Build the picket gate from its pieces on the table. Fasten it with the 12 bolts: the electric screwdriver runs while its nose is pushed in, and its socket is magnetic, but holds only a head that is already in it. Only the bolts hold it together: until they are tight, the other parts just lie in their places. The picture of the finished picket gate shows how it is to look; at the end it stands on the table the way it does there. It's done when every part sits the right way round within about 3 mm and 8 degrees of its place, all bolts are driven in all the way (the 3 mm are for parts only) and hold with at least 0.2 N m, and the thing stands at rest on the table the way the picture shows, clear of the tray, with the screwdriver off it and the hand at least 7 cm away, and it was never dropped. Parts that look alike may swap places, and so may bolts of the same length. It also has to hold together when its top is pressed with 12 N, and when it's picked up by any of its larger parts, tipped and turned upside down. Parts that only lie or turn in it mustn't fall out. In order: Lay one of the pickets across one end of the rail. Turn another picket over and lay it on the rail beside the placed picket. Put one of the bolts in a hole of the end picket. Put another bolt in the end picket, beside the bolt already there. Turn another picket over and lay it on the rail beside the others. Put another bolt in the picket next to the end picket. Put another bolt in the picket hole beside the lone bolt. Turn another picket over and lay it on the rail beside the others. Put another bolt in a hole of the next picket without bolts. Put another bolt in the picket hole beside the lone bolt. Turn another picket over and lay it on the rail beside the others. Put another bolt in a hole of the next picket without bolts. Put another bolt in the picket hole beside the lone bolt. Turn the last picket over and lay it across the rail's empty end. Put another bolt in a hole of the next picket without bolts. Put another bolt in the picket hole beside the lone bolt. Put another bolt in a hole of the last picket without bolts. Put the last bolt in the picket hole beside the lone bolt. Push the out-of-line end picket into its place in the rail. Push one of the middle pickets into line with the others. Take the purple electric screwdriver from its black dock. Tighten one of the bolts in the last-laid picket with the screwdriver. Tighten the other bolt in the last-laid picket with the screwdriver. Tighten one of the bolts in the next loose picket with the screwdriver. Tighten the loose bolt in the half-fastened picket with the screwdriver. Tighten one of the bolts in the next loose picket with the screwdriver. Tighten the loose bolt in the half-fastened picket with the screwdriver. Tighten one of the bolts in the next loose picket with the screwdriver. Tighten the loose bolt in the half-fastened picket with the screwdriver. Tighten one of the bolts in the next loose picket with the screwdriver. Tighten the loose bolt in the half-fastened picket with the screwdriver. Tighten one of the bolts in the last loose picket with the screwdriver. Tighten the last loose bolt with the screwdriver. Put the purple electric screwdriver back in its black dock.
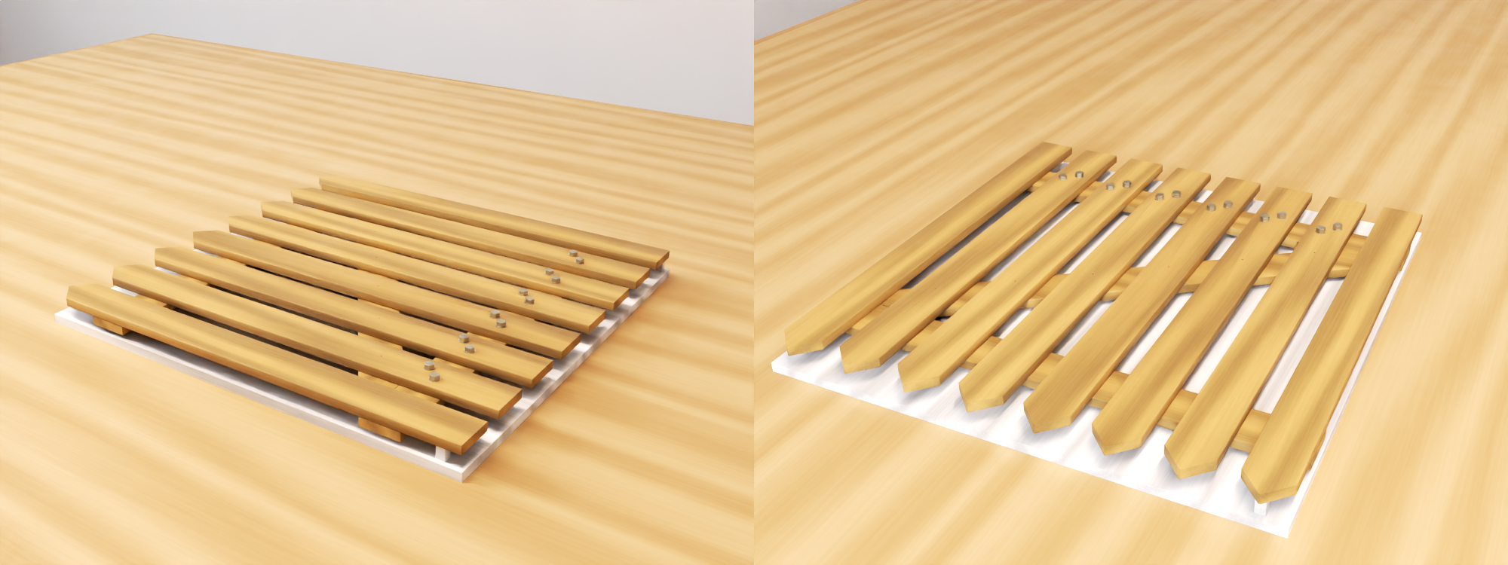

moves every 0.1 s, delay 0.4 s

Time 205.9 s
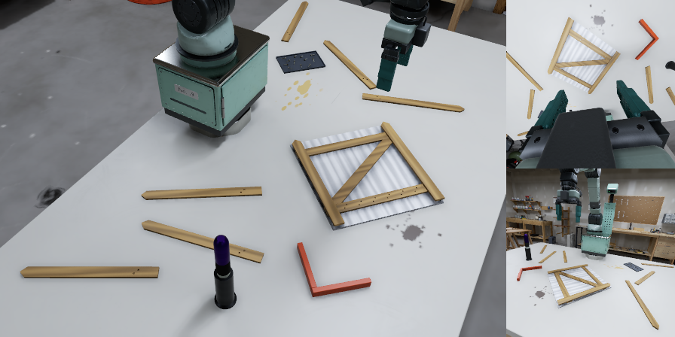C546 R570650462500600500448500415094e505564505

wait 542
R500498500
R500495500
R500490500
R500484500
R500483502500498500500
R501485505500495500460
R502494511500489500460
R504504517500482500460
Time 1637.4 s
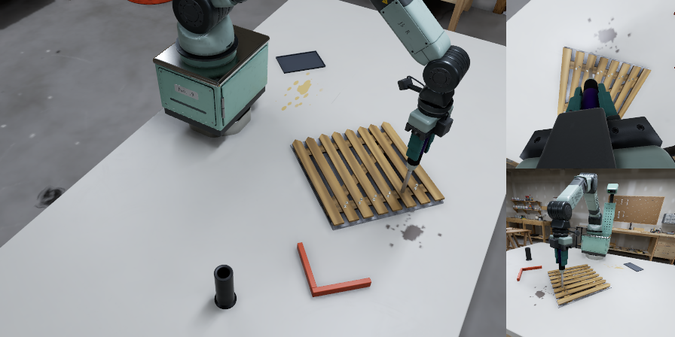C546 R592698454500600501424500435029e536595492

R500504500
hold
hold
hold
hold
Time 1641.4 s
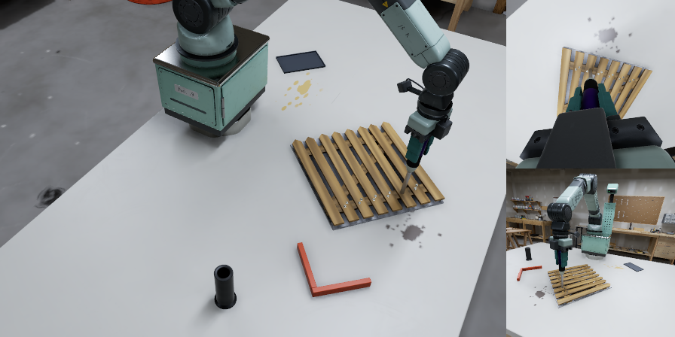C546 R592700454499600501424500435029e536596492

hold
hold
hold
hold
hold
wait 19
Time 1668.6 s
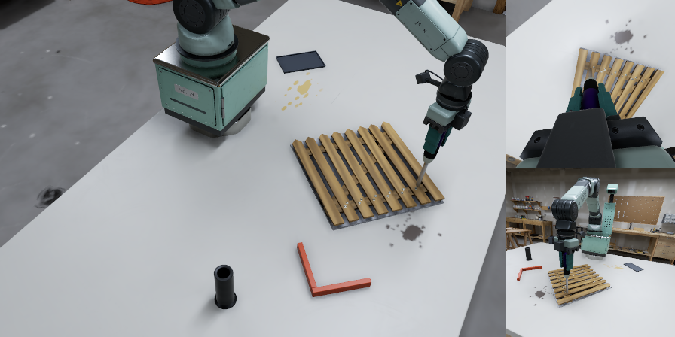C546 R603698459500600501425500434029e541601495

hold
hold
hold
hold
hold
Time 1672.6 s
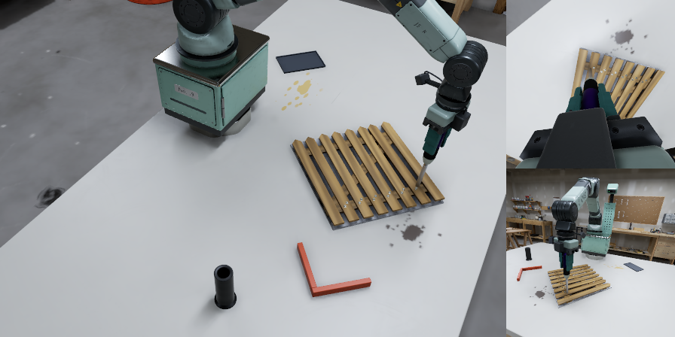C546 R603699459500600501425500434029e541602494

hold
R500505500
R500505500
R500506500
hold
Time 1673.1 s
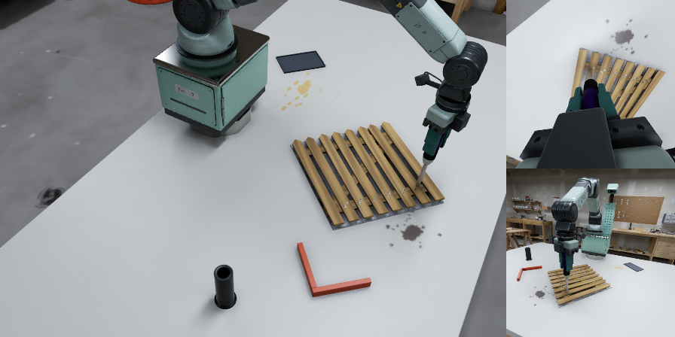C546 R603699459500600501425500434029e541602494

hold
hold
R500506501
hold
hold
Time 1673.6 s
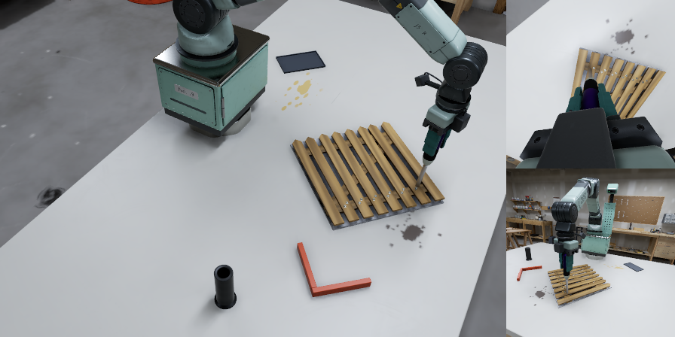C546 R603699459499600501425500434029e541602494

R500506500
hold
hold
hold
hold
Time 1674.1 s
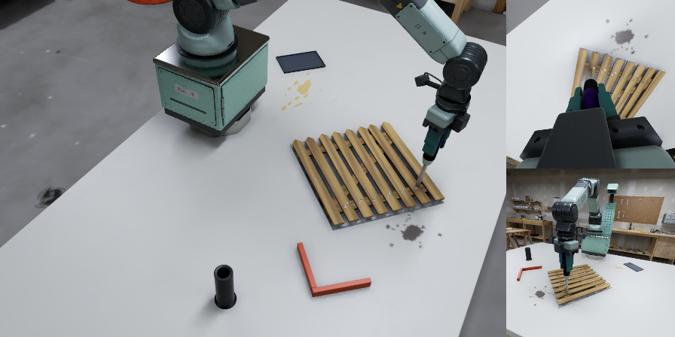C546 R603700459499600501425500434029e542602494

R500506500
hold
hold
hold
hold
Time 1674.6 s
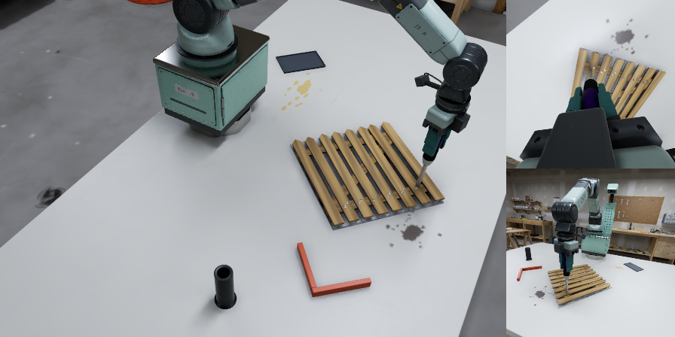C546 R603700459499600501425500434029e542603494

hold
hold
hold
hold
hold
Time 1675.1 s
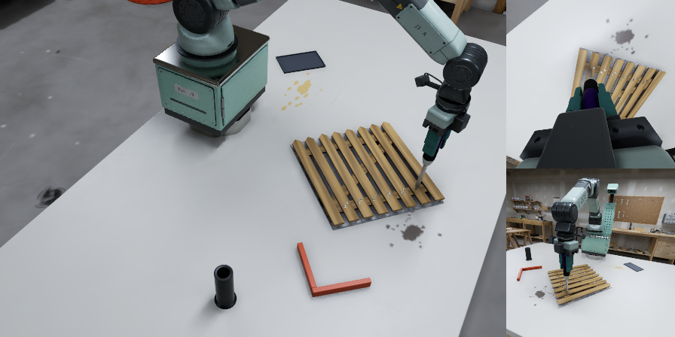C546 R603700459499600501425500434029e542603494

hold
hold
hold
hold
hold
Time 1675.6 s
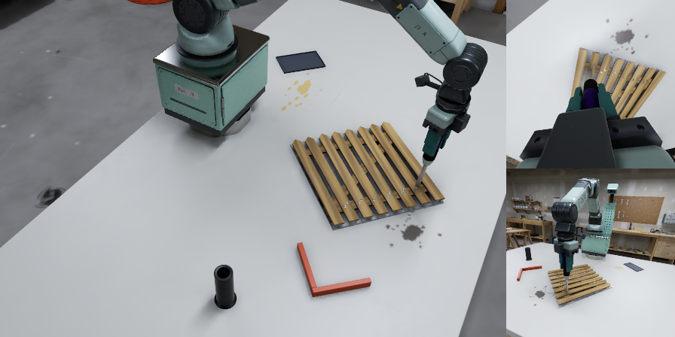C546 R603700459499600501425500434029e542603494

hold
hold
hold
hold
hold
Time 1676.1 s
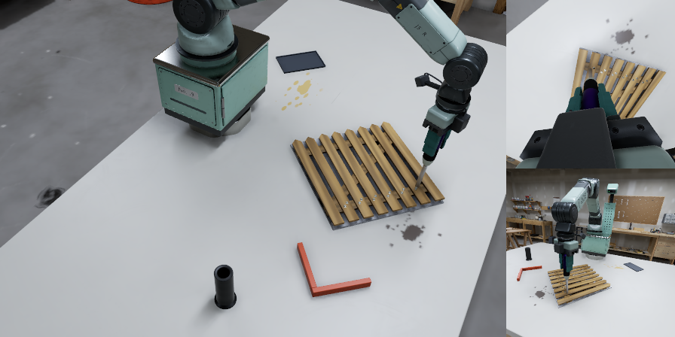C546 R603700459499600501425500434029e542603494

hold
hold
hold
hold
hold
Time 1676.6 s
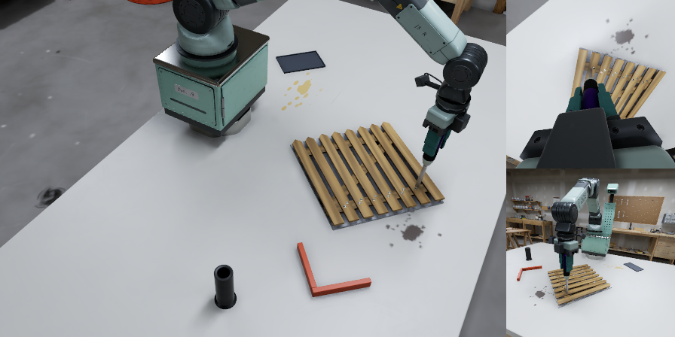C546 R603700459499600501425500434029e542603494

hold
hold
hold
hold
hold
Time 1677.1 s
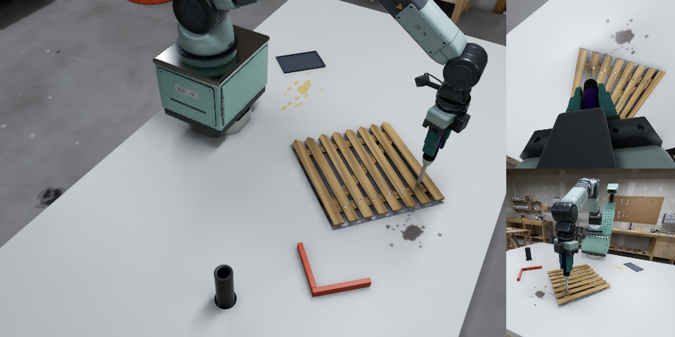C546 R603700459499600501425500434029e542603494

hold
hold
hold
hold
hold
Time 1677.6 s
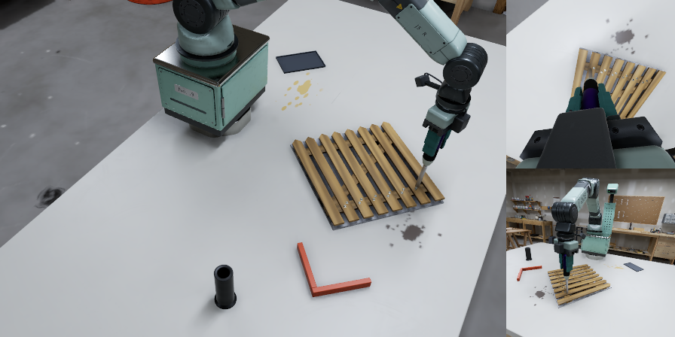C546 R603700459499600501425500434029e542603494

R500503501
R499501501
hold
R500500501
R500493501
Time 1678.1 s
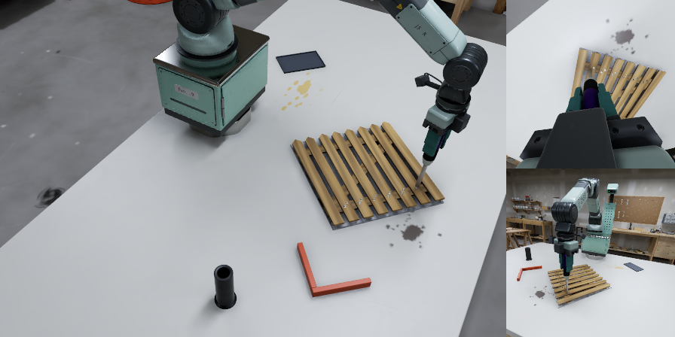C546 R603700459499600501425500434029e542603494

R499488500
R497489496
R496494493
R497499493
R498501495
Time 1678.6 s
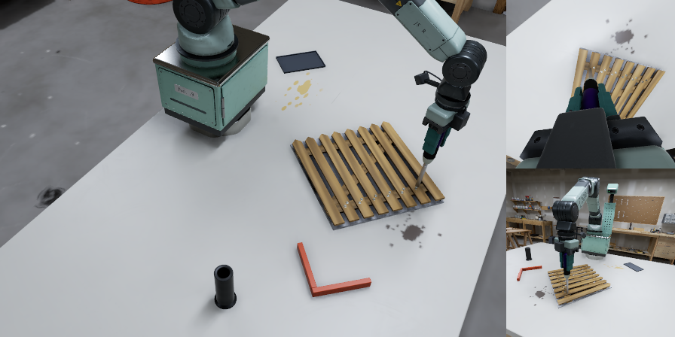C546 R603698460500600501425501434029e541601495

R499502498
hold
hold
hold
hold
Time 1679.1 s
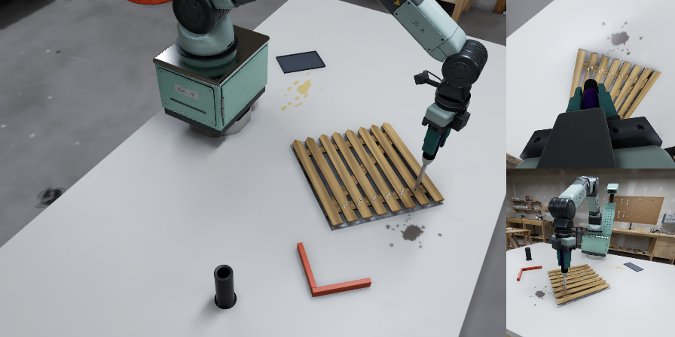C546 R602697457500600501425501434029e540600493

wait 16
R499498498499501500500
R497498496
R498498497500501500500
hold
hold
hold
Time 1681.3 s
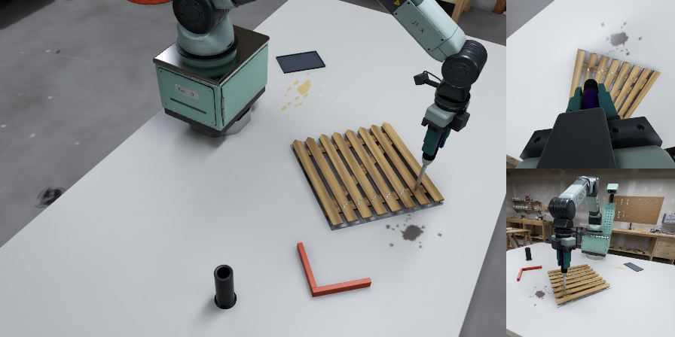C546 R601697456500600500424500435029e540600494

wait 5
R500501500
R500503500
R500505500
R500505500
hold
hold
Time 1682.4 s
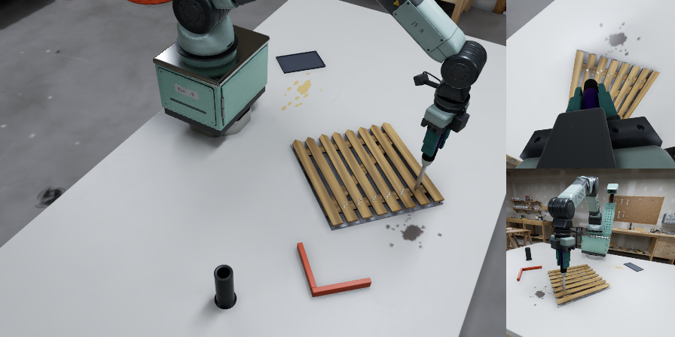C546 R601697456500600501424500435029e540600493

hold
R500504500
hold
hold
R499503500
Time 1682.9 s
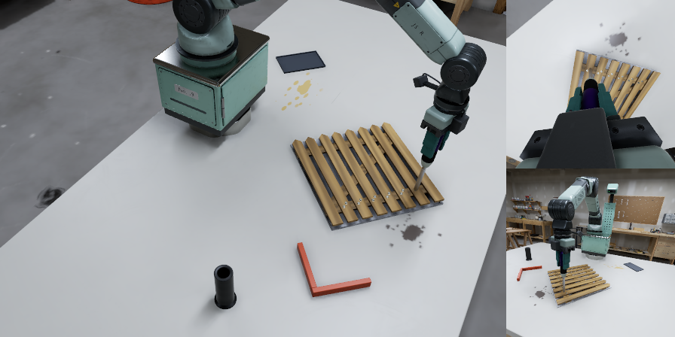C546 R601698456500600501424500435029e540601493

R499504500
hold
hold
hold
hold
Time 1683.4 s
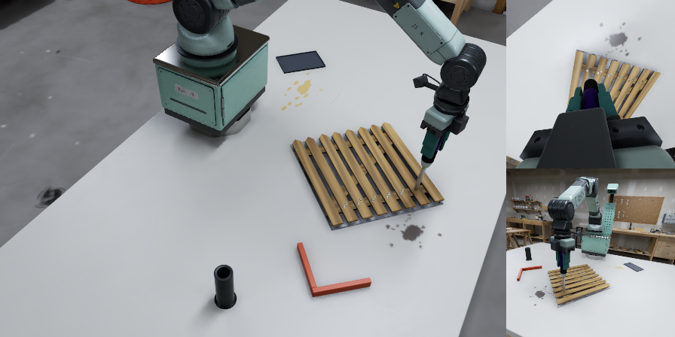C546 R601698456500600501424501435029e540601493

R500504500
hold
R499504500
R499504500
hold
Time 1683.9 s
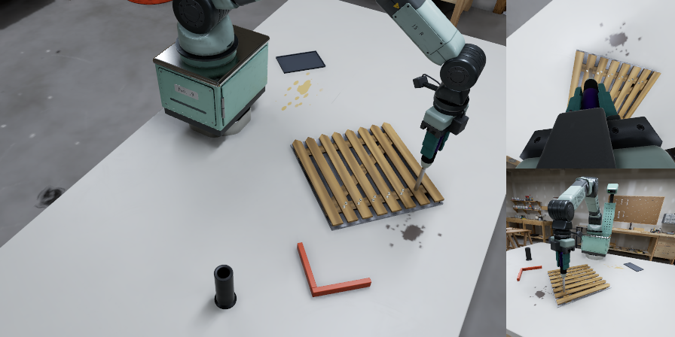C546 R601698456500600501424500435029e540601493

hold
hold
R500505500
hold
R499504500
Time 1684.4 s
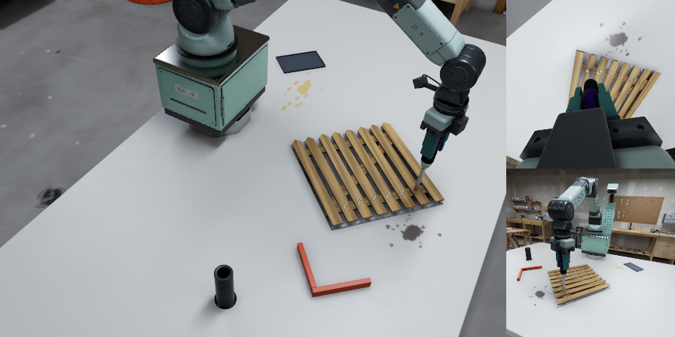C546 R601698456500600501424501435029e540601493

hold
hold
hold
hold
hold
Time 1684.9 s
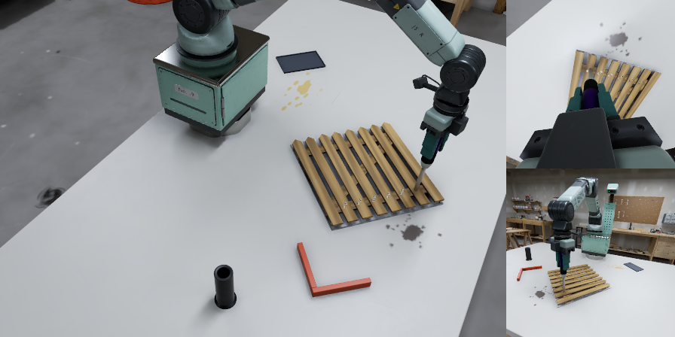C546 R601699456500600501424501435029e540601493

hold
hold
R500505500
hold
R499506500
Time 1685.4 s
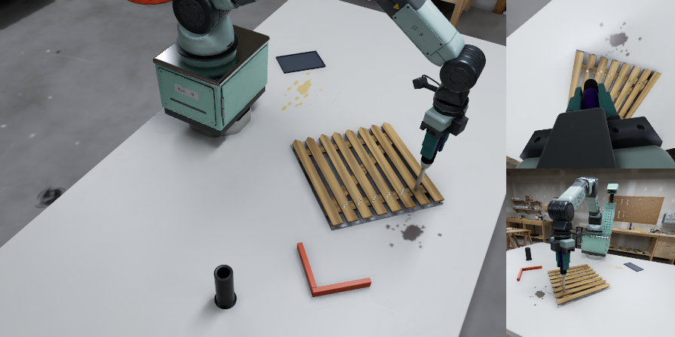C546 R601699456500600501424501435029e540601493

hold
R499506500
hold
R500506500
hold
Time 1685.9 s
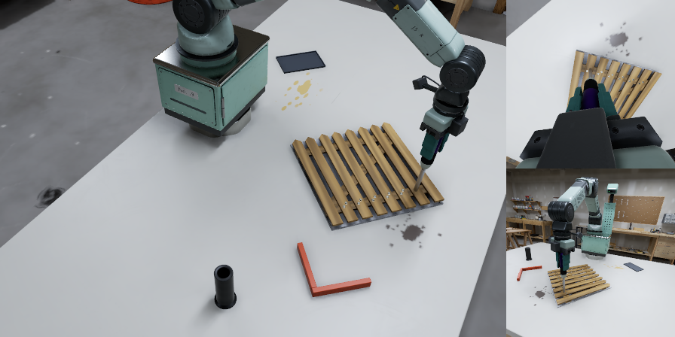C546 R601699456500600501424501435029e540602493

R499506500
R499507500
hold
hold
R499506500
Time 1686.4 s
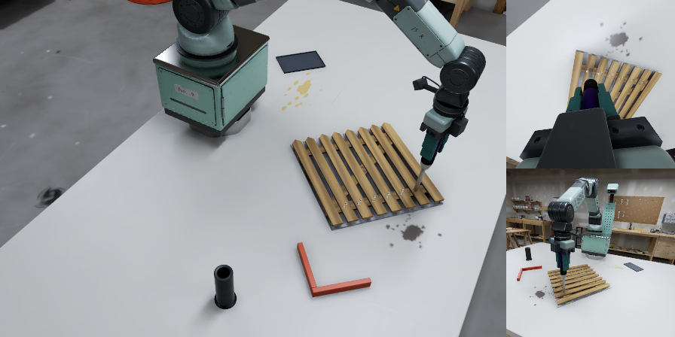C546 R601700456500600501424500435029e540602493

hold
hold
hold
R499507500
hold
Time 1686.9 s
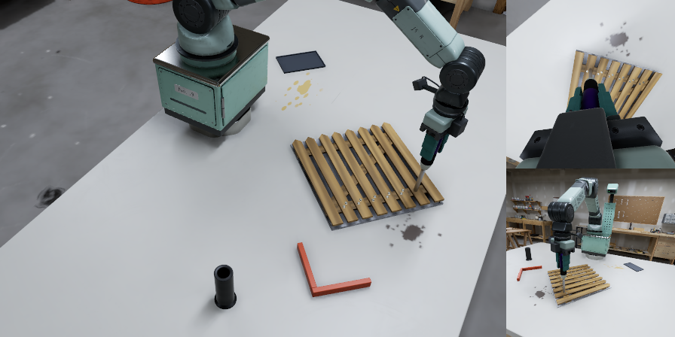C546 R601700456500600501424501435029e540602492

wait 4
R499506500
hold
R499507500
hold
hold
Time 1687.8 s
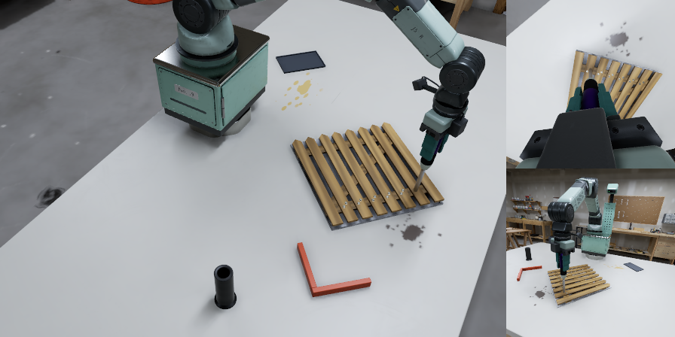C546 R601700456500600501424501435029e540602492

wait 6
R499504501
R499502501
hold
R499502500
R500495501
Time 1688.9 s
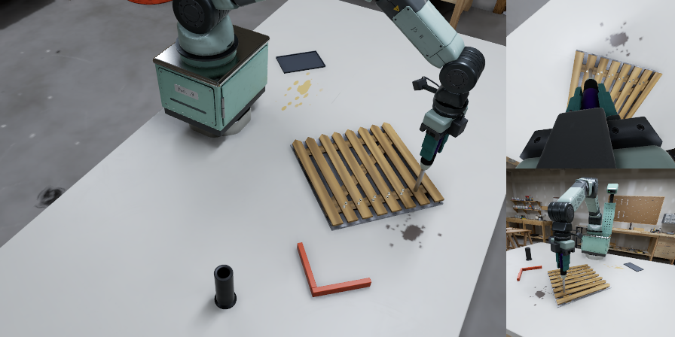C546 R601700456500600501424501435029e540602493

R500488501
R500489501
hold
hold
hold
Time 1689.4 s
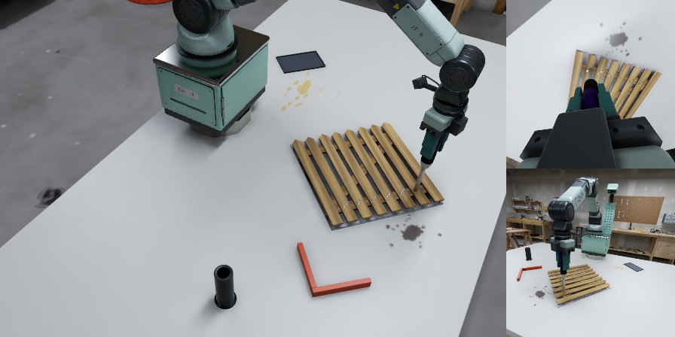C546 R601698456500600501424500435029e540600493

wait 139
R500498500
R499497500
R496494497500501500500
R490493494500502500500
R482491488500504500500
R473490483500506500500
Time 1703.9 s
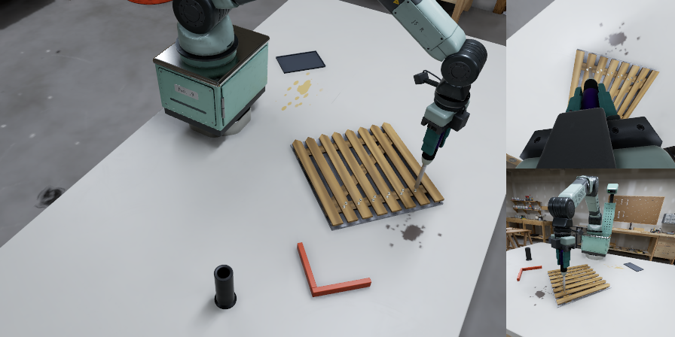C546 R601696456500600501424500435029e539599493

R465490478500507500500
R461490475500508500500
R458491473500508500500
R458491474500509500500
R458491474500509501500
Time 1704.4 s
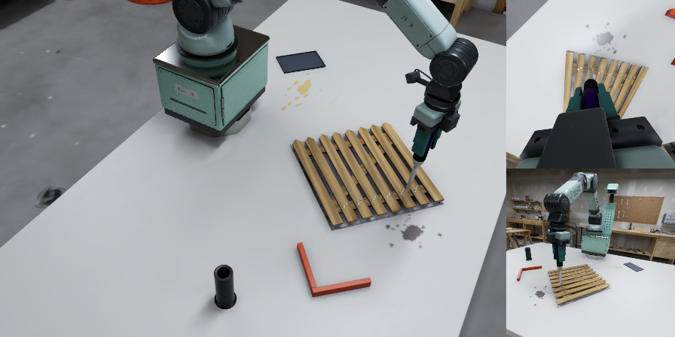C546 R592692450500600501420501441029e535595492

R459492475500508501500
R457493474500508500500
R457492474500509500500
R458490474500509501500
R456490473500509501500
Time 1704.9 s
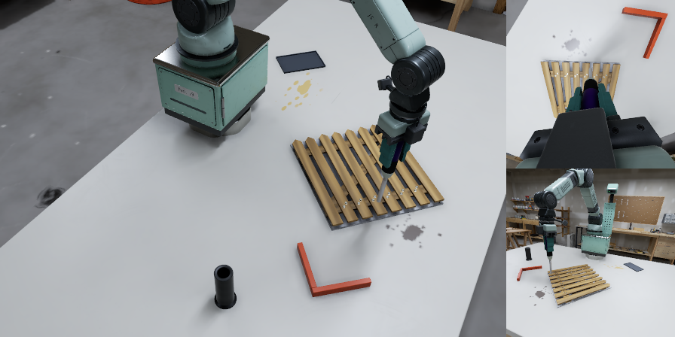C546 R568687435500600500411500455029e522584486

R457490473499508500500
R458490473499508500500
R458490473500509500500
R458491474500509500500
R458492475500509500500
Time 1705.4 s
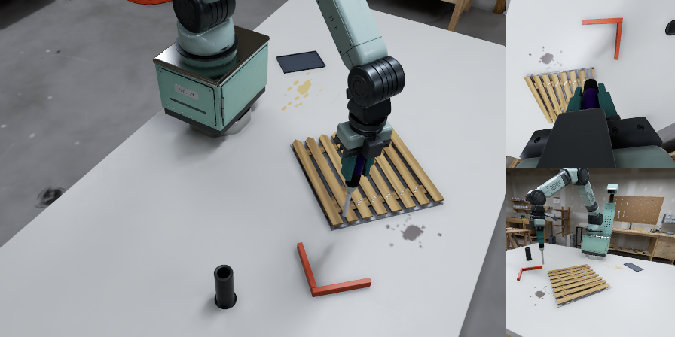C546 R547683423500600500405500468029e513581482

R456491474499509500500
R455490474499509500500
R456490475500508500500
R457491475500508500500
R456491473500509501500
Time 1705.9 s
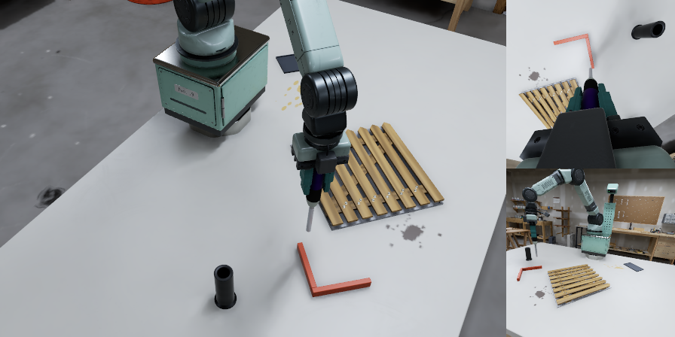C546 R522678407500600500401500486029e501579475

R459492474500509500500
R458493474500509500500
R460494476499508500500
R465497478499507500500
R473502483499506500500
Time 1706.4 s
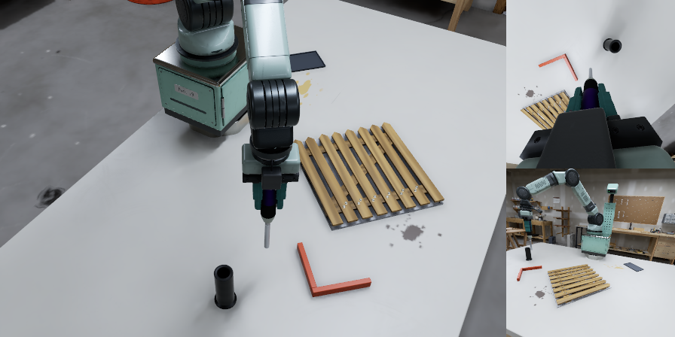C546 R500674394500600500400500501029e492581468

R482507488500504500500
R490508494
R496507498
R499505499
hold
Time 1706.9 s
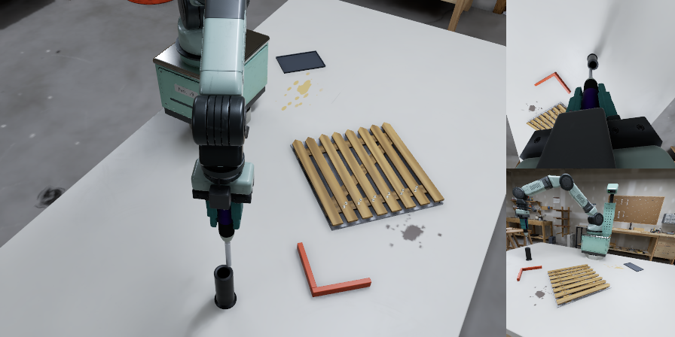C546 R483674383500600499401500513029e485587460

hold
hold
hold
hold
hold
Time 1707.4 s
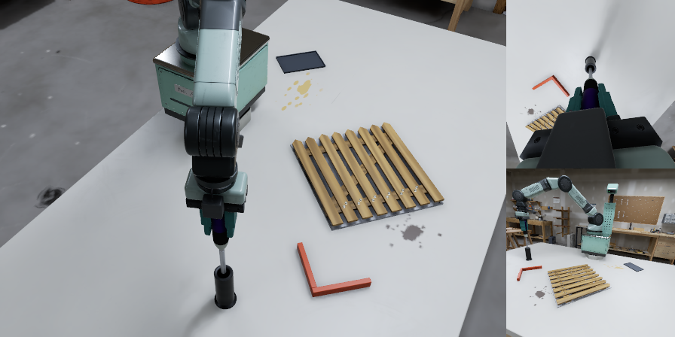C546 R482676383500600499401500513029e485588459

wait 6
R500502500
R500505500
R500511500
R499515499
R499520500
R499522500
R499524500
R499524500
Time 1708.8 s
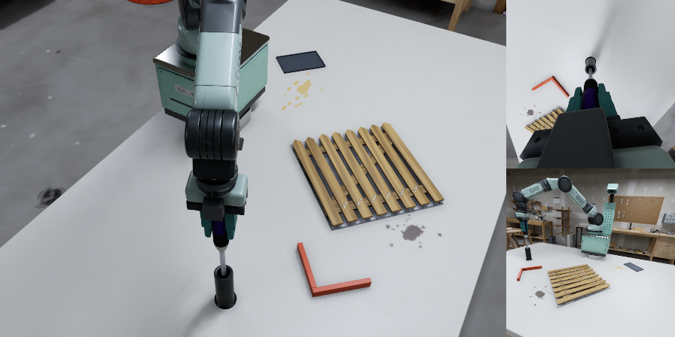C546 R482680383500600499401500513029e485590458

R500523501
R501521500
R501519500
R501516500
R501512500
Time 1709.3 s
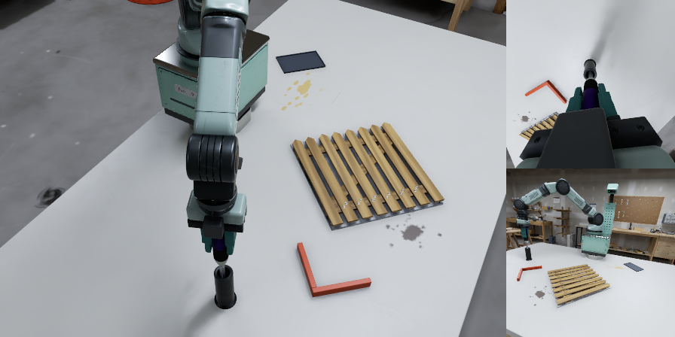C546 R482691383500600499401500513029e485594455

R500508500
R500506500
R500503500
R500501500
R500500499
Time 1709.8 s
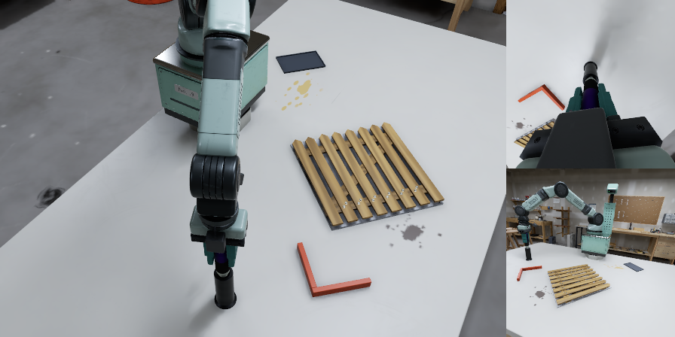C546 R482701383500600499401500513029e486599452

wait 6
R500501499499500500523
hold
hold
hold
R500499500
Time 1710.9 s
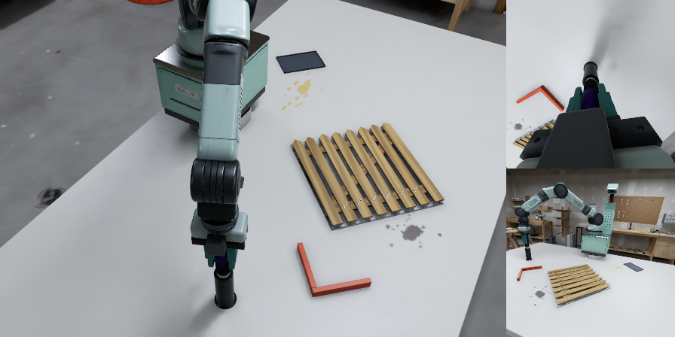C546 R482702383500600500401500513029e486600452

R500495500
R500489500
R500479500
R500469500
R500461501
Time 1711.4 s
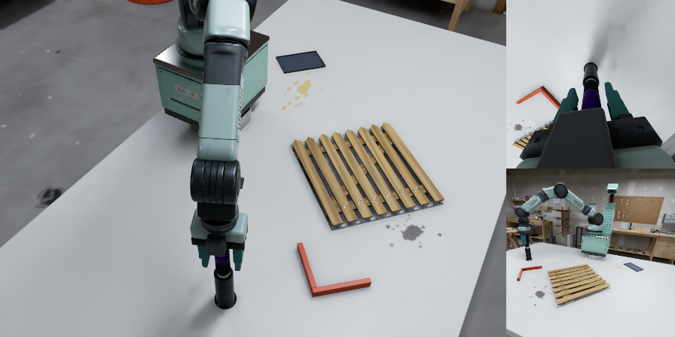C546 R482702382500600499401500513052e486599452

R499460502
R499459501
R499462500
R500470499
R500481499
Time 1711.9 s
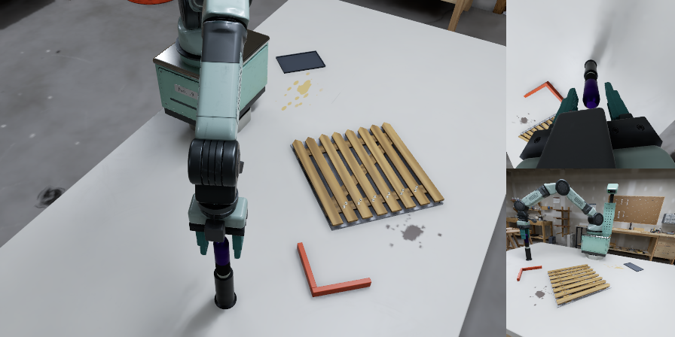C546 R482688383500600499401500513052e485591457

R500490500
R500497500
hold
hold
hold
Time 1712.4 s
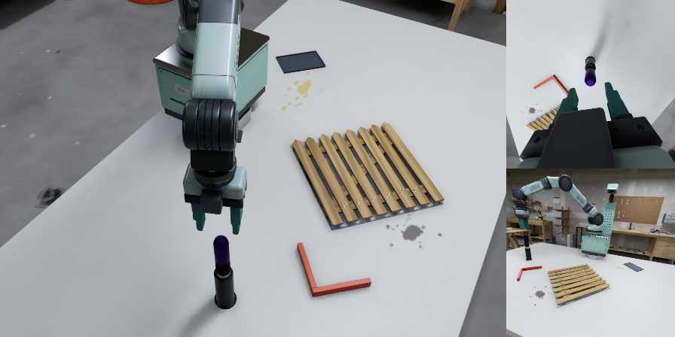C546 R482673383500600499401500513052e484587460

hold
hold
hold
hold
hold
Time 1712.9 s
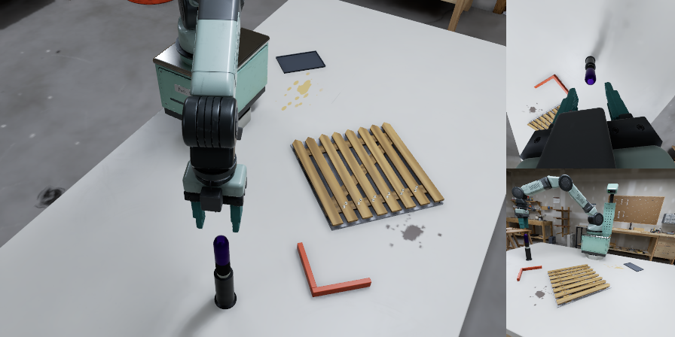C546 R482672383500600499401500513052e484586460

hold
hold
hold
hold
hold
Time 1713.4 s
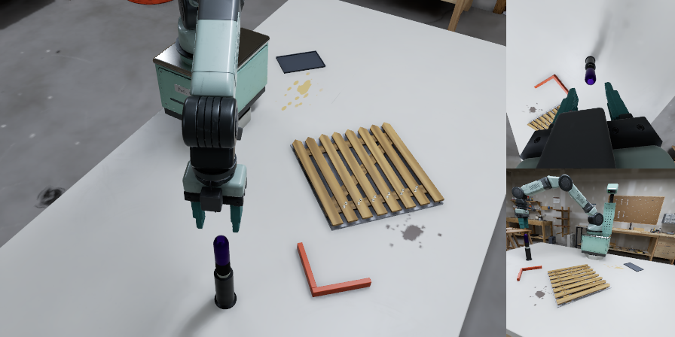C546 R482672383500600499401500513052e484586460

done
